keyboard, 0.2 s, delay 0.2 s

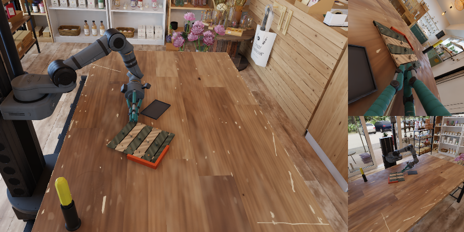R -144 774 999, 8 27 -96, 6 -96 -27, 9. Base. Camera 802, 4 60 80, 100 -6 0

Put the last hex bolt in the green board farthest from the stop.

> z6
